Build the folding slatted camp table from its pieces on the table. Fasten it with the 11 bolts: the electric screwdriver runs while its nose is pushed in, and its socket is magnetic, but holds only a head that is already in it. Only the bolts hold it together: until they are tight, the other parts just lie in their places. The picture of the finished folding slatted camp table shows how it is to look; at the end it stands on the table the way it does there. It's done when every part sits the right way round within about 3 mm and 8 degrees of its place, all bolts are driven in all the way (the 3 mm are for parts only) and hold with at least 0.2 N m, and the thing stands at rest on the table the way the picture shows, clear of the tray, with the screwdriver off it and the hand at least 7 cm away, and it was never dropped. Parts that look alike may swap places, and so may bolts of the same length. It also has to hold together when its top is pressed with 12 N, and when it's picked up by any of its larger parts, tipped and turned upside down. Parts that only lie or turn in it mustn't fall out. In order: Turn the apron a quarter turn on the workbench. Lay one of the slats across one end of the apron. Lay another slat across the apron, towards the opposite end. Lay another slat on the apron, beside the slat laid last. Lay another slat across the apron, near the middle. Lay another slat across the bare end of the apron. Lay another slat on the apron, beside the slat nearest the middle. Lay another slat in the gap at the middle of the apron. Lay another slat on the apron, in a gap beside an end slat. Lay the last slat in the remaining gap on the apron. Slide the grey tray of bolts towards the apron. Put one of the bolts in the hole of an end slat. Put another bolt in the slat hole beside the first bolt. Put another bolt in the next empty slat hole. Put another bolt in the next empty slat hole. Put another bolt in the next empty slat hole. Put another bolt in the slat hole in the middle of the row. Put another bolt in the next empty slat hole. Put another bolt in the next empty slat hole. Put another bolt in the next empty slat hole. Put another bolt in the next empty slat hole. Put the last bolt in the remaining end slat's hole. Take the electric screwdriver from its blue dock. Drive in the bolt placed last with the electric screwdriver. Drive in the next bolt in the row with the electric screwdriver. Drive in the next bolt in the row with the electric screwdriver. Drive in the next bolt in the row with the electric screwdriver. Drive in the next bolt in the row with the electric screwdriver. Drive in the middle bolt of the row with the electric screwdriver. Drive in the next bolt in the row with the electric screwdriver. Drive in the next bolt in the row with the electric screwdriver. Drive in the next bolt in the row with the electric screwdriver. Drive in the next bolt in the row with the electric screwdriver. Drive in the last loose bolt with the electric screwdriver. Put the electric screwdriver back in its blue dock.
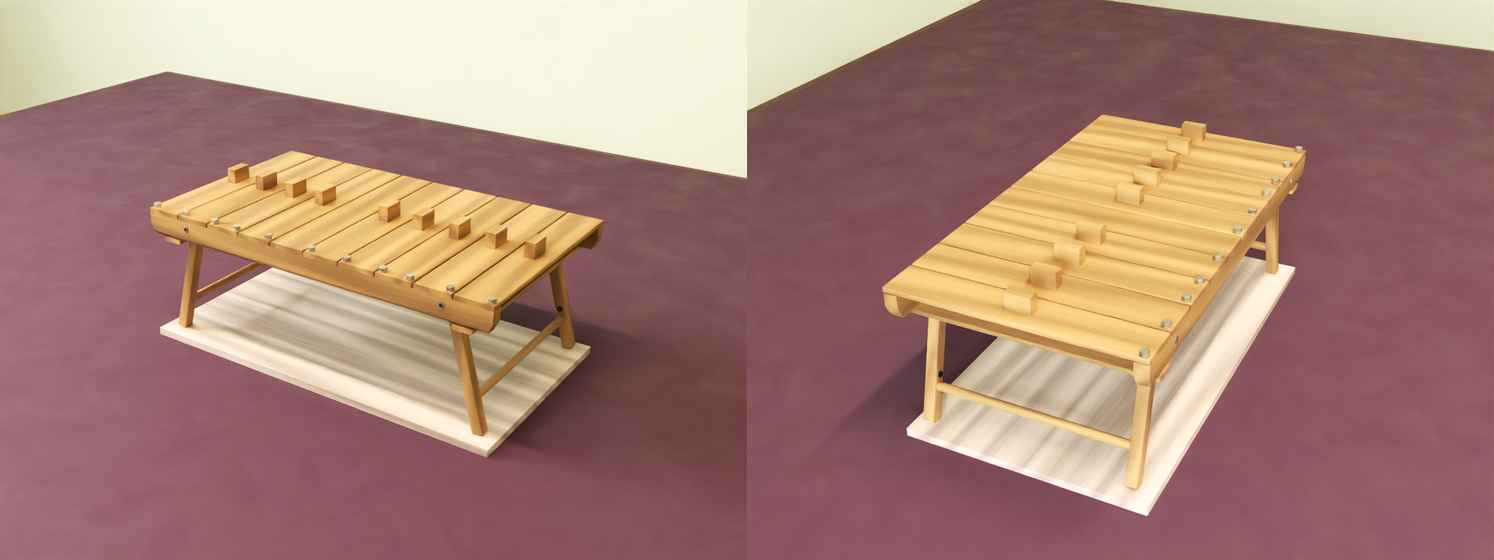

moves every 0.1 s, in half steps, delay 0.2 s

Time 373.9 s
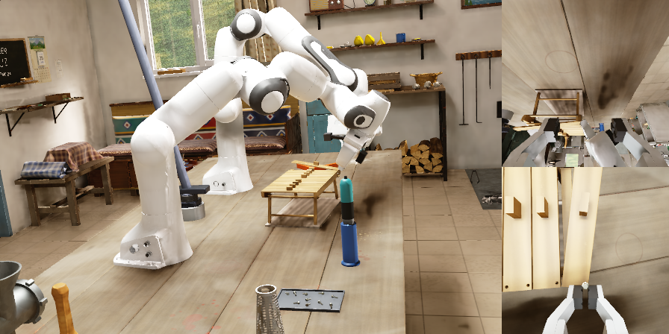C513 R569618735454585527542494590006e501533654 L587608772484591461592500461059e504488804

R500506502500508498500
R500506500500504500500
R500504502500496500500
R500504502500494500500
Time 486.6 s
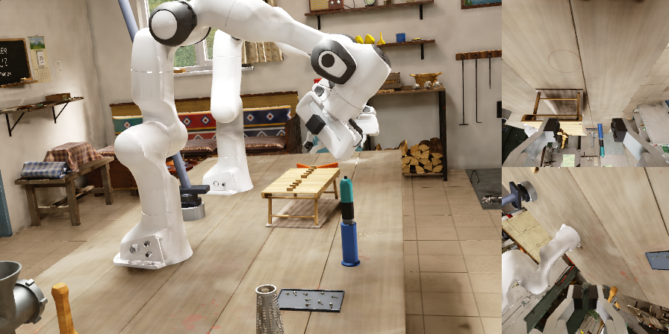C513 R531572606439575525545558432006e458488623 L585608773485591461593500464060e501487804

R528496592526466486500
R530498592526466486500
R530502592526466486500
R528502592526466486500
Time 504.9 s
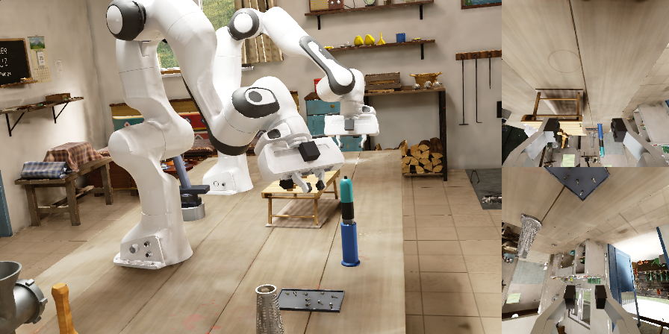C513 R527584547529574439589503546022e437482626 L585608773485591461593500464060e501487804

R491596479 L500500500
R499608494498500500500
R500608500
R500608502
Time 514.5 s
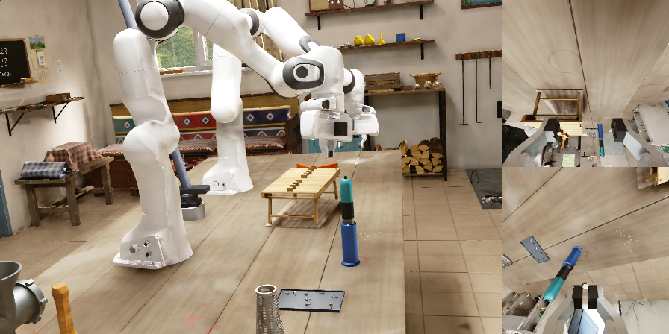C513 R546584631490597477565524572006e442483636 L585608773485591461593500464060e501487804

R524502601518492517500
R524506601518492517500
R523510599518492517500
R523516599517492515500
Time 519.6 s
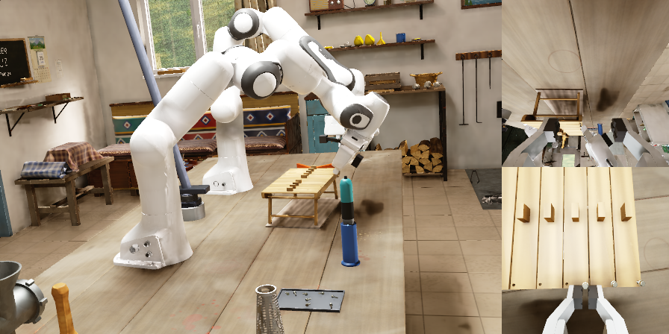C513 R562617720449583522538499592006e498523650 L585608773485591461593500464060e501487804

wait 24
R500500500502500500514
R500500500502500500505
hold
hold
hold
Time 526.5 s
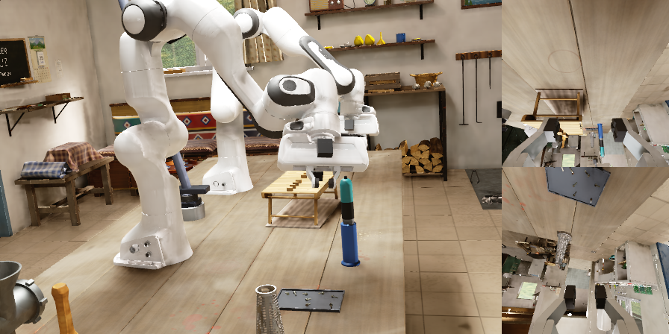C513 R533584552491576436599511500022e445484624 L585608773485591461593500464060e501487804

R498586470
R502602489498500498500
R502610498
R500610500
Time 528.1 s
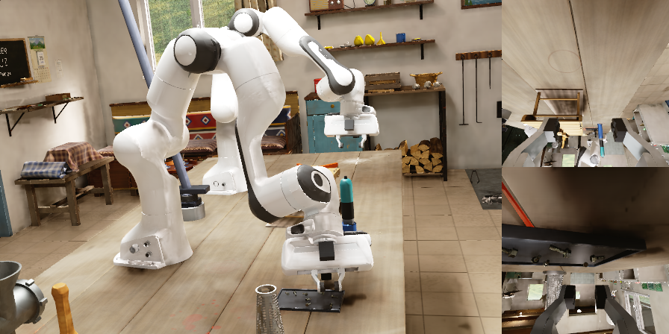C513 R530638537496571430600500494022e478507603 L585608773485591461593500464060e501487804

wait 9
R500500498500500500489
R499504494
R499508488
R501518484
R502522481
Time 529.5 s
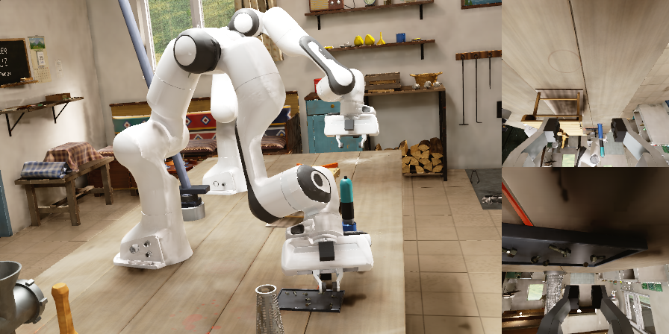C513 R530638536496571430600500494011e478507603 L585608773485591461593500464060e501487804

R501522487
R501514496
R500510500
R500506500
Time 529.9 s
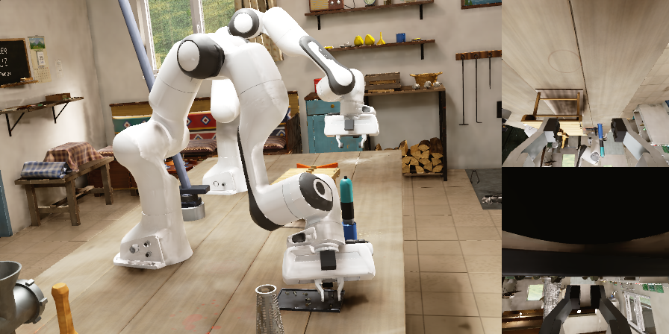C513 R531642533495571430600500494011e480510601 L585608773485591461593500464060e501487804

R500504500
R500504500
R500504500
R500504500
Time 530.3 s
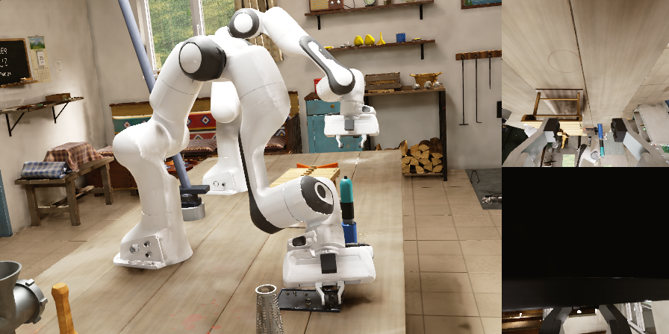C513 R531643533496571430600500494011e481511600 L585608773485591461593500464060e501487804

R500504500500498500489
hold
R500502500500500500500
hold
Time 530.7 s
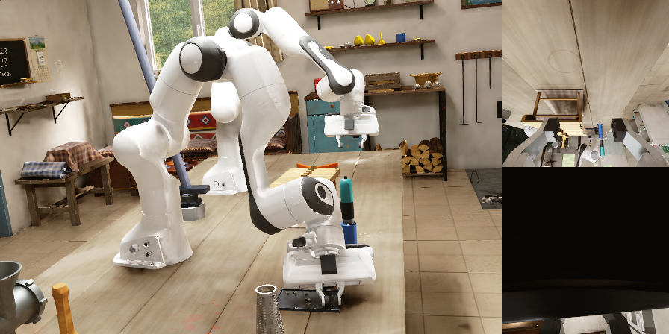C513 R531644533496571430600500494011e481512600 L585608773485591461593500464060e501487804

hold
hold
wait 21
R498496500
R498486502
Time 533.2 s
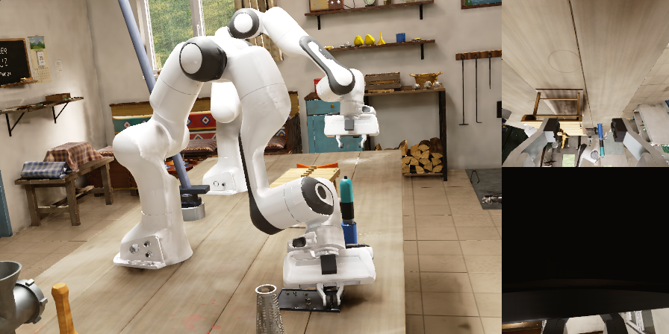C513 R531644533496571429600500494006e481512600 L585608773485591461593500464060e501487804

R500462500
R502436500
R502414500
R500402500
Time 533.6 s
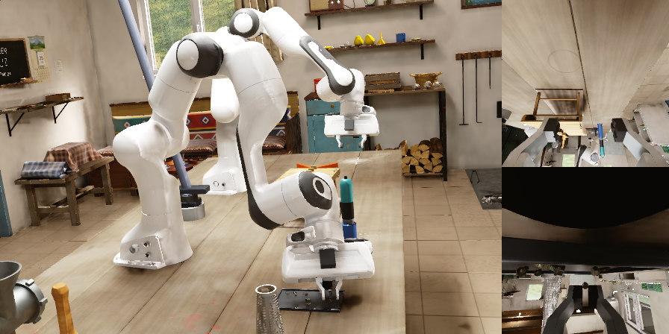C513 R530640533496571429600500495006e480509601 L585608773485591461593500464060e501487804

R500396500
R500394500
R500396500
R500396500
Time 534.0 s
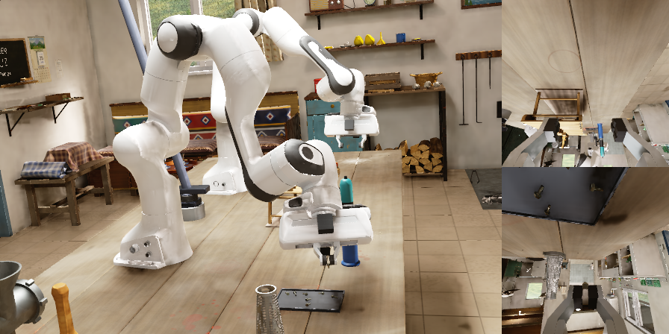C513 R530618533496571429600500495006e469498607 L585608773485591461593500464060e502487804

R500398502
R501400506500500502500
R503414522503498505500
R508434545508496509500
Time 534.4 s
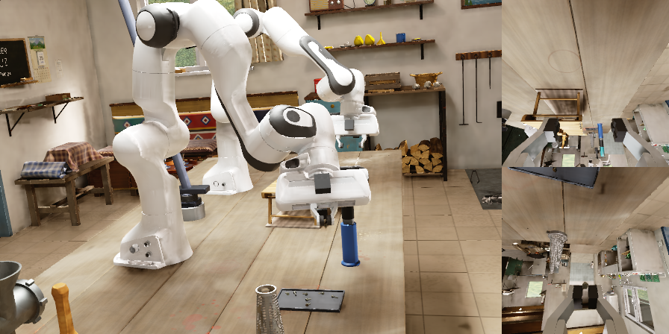C513 R530596534496571430600500495006e456489614 L585608773485591461593500464060e502487804

R515458568511494514500
R519480588514490517500
R519494598517488521500
R522500604519488521500
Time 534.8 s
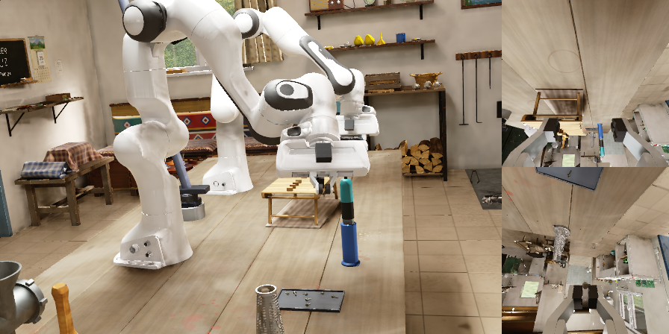C513 R532584545493575434600509499006e447485622 L585608773485591461593500464060e501487804

R522504604519490521500
R520504602518488519500
R518502603520488518500
R520500604520488518500
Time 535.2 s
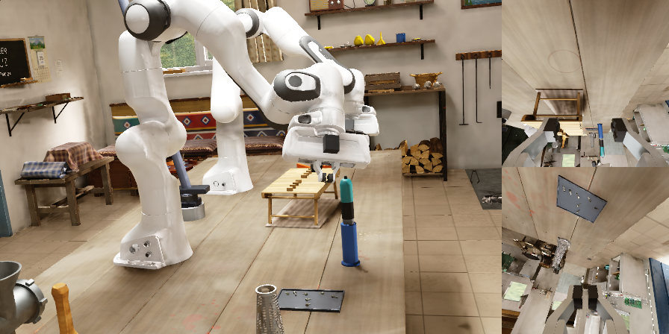C513 R536584566487581443597522510006e445483627 L585608773485591461593500464060e501487804

R520502604520486518500
R520502602520486518500
R520502602522488518500
R520504602522488518500
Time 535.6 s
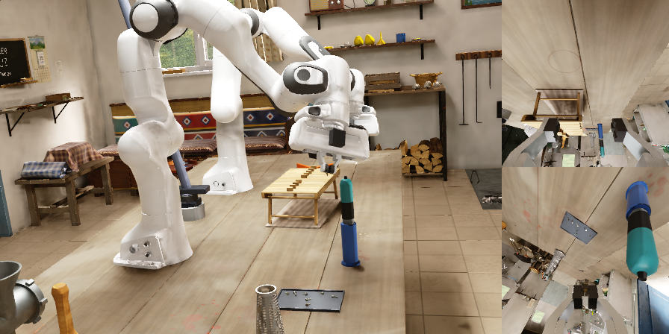C513 R540584588482586453592532524006e445483631 L585608773485591461593500464060e501487804

R520502602522486516500
R520502602521486514500
R520502604521486514500
R520502604522486516500
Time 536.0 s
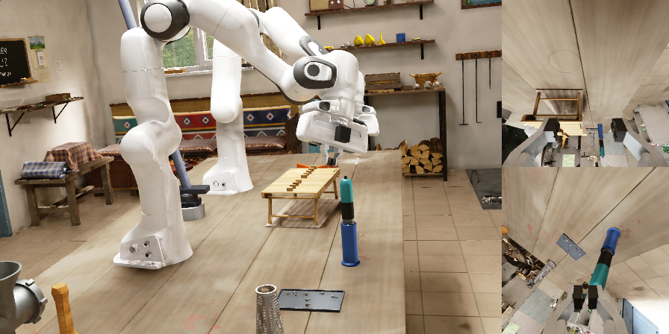C513 R543584606476590463585538536006e448484633 L585608773485591461593500464060e501487804

R520502602521486514500
R522500602523486513500
R522500602523486513500
R522502602523486511500
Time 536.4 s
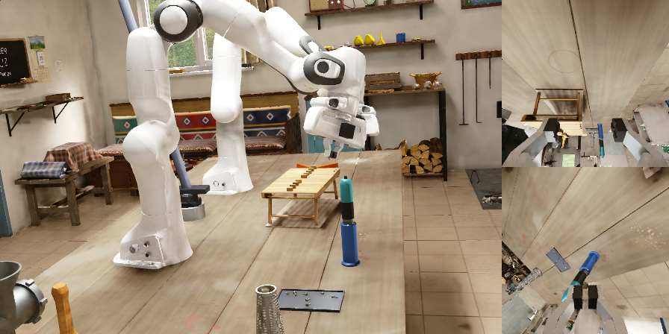C513 R547584628470592474576540551006e454486635 L585608773485591461593500464060e501487804

R522504602523486511500
R519510600523486511500
R520516602525486511500
R519520600524486509500
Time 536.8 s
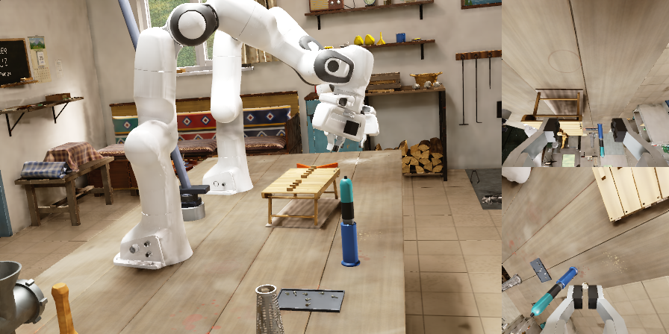C513 R552584650464592486567536565006e462489637 L585608773485591461593500464060e501487804

R519526600524486507500
R517532599524486507500
R519536596524488507500
R520542592524488507500
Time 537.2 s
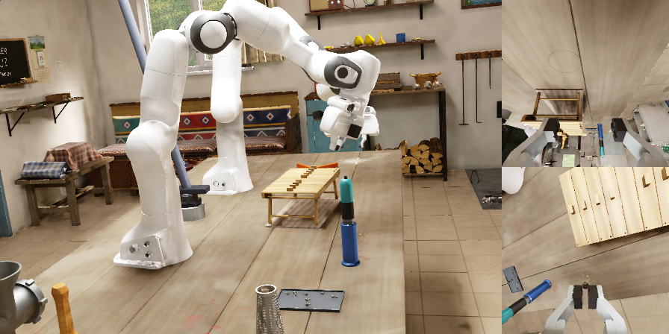C513 R556588674457591499555527579006e472494639 L585608773485591461593500464060e501487804

R518548592522488508500
R517552590522488506500
R517554590523490503500
R517552588523490503500
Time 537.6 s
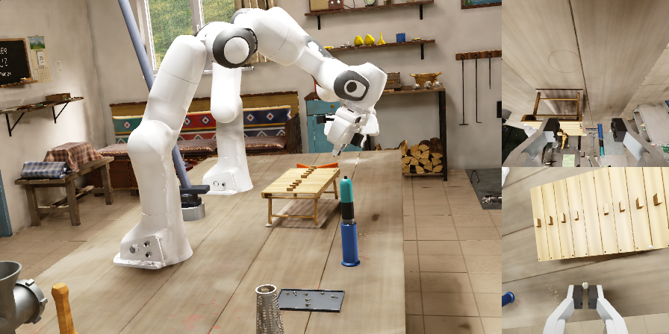C513 R559596691453588508547518587006e483503642 L585608773485591461593500464060e501487804

R511552579521490504500
R504550567517492503500
R496544546511496502500
R489534525
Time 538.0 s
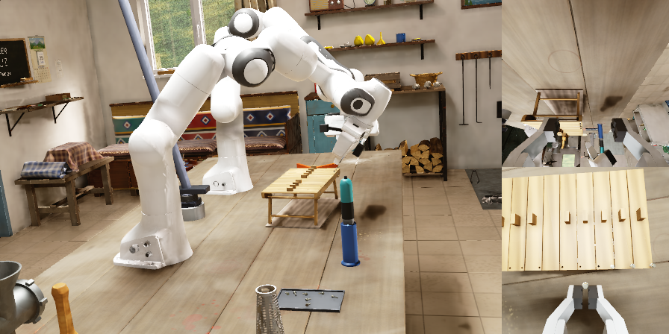C513 R562608711448583518538503592006e493515646 L585608773485591461593500464060e501487804

R490522508502500498500
hold
hold
hold
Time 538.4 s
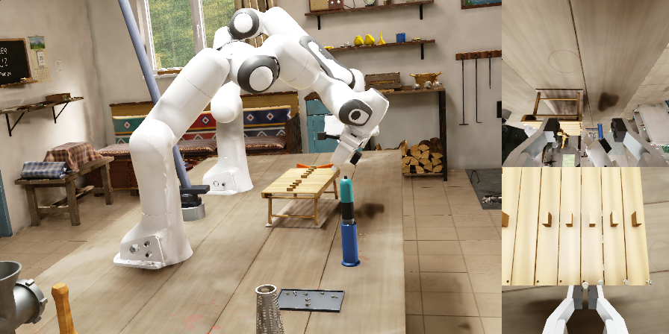C513 R560614716447583520537500593006e496519648 L585608773485591461593500464060e501487804

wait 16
R500502500
R500504500500498498500
R500506500499498496500
R500506500499498496500
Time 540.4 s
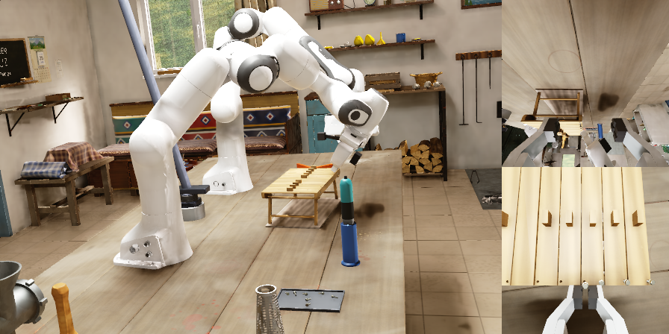C513 R560614716448583520537500593006e496519647 L585608773485591461593500464060e501487804

R500506498
R500506498
R500506500
R500506500
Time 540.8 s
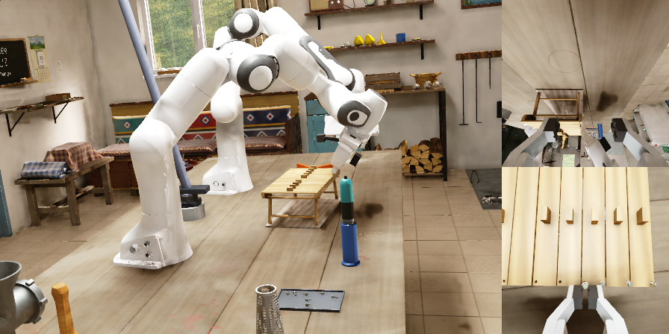C513 R560615716449584519535500594006e495519648 L585608773485591461593500464060e501487804

R500506500
R500506500
R500504500
R500502500
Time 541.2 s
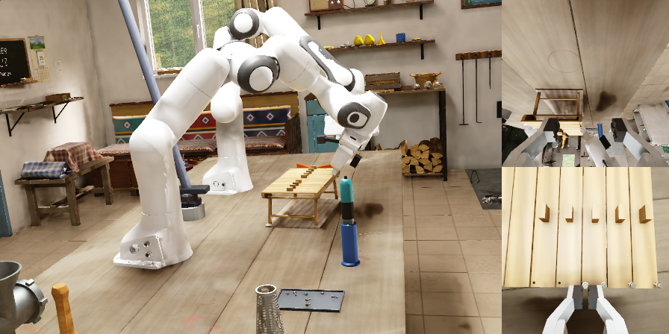C513 R560617716449584519535500594006e496519648 L585608773485591461593500464060e501487804

hold
hold
hold
hold
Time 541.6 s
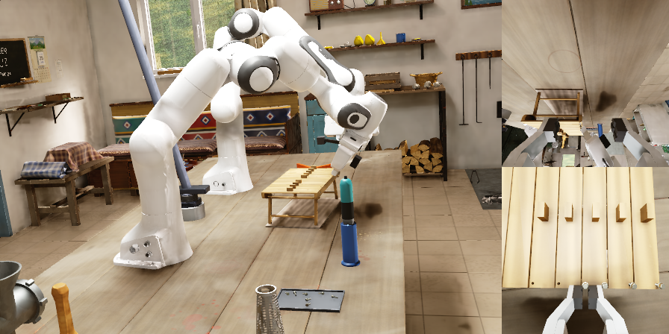C513 R560617716449584519535500594006e496519648 L585608773485591461593500464060e501487804

hold
hold
hold
hold
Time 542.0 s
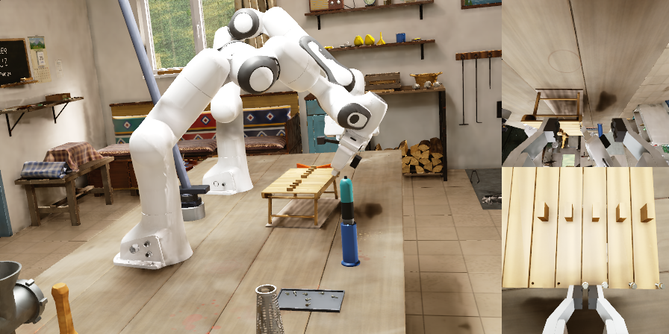C513 R560617716449584519535500593006e496519648 L585608773485591461593500464060e501487804

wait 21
R500500500500500500514
R500500500500500500505
hold
hold
hold
R504490499
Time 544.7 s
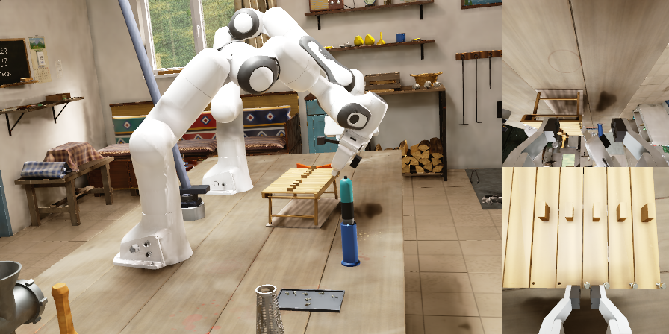C513 R560617715449584519535500593011e496519648 L585608773485591461593500464060e501487804

R509480494500502500511
R512462479496508501500
R509448465493516504500
R501434449489526506500
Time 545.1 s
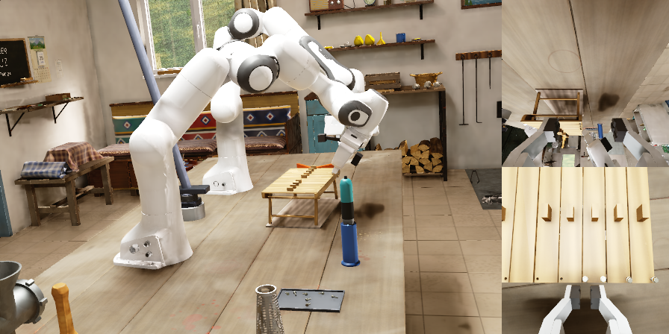C513 R562614715450584520537500593017e496519647 L585608773485591461593500464060e501487804

R490432437486532509500
R487432431484536510500
R485432432484536510500
R485432430482536510500
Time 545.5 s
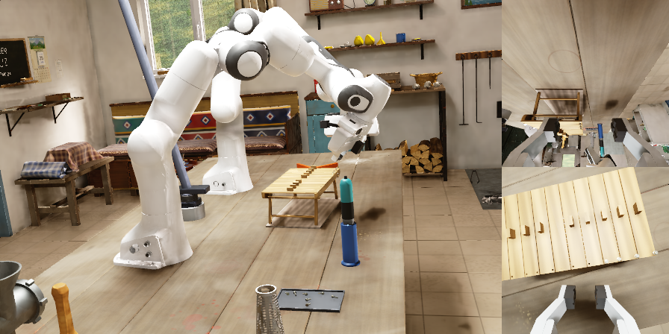C513 R561601703450584522554510584022e490510643 L585608773485591461593500464060e501487804

R483432430482538512500
R484438428482538512500
R486444425483538514500
R487450421483540514500
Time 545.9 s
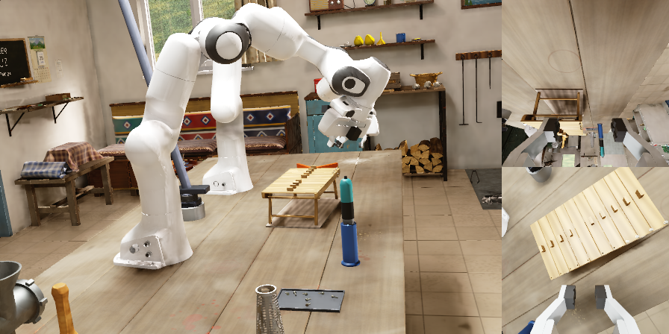C513 R558587689451583525574524563022e480500639 L585608773485591461593500464060e502487804

R487454419481542514500
R484460417479542517500
R482468418479542517500
R482474414479544517500
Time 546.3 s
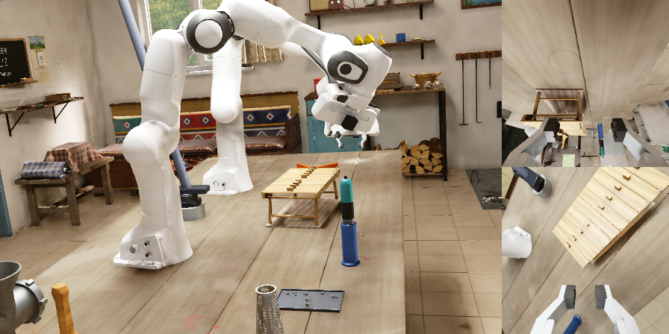C513 R555577672451582529585539534022e471494635 L585608773485591461593500464060e501487804

R481478414479544517500
R481488414479544519500
R481494414479544519500
R483498414479544519500
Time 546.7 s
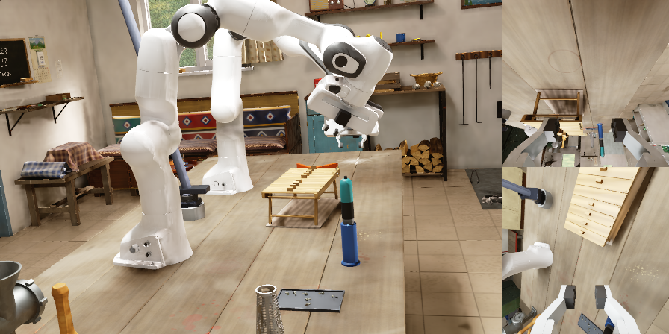C513 R551571654451581533585552499022e465490632 L585608773485591461593500464060e501487804

R483498414479544519500
R481500414480542521500
R481502414480542521500
R483500414480542521500
